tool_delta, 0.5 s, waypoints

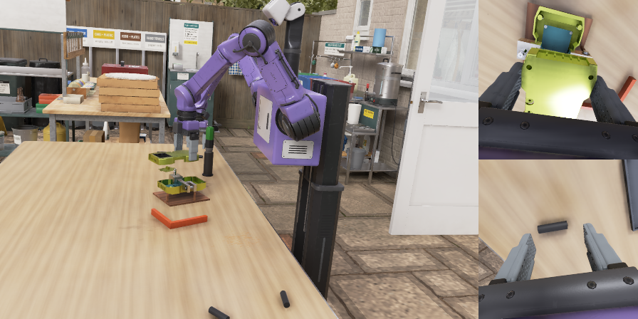R -172 498 2109, 0 100 0, -99 0 13, 66. L -161 395 1534, 0 100 -1, 60 -1 -80, 89. Base. Camera 1320, 2 25 97, 100 -7 0

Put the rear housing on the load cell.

R500500500 L531492537500499504490 B500500500
